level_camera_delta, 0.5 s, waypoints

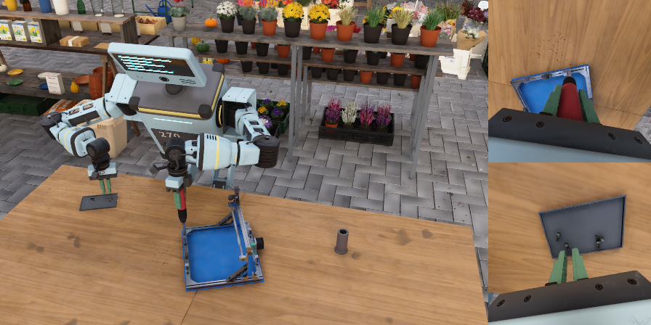R -599 1155 1650, 0 100 0, -98 0 -20, 12. L -241 1011 1365, 0 100 -6, 28 6 96, 31. Base. Camera 1190, -1 53 85, 100 2 0

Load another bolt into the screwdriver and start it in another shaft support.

R500500500 L501500497501500500469 B500500500
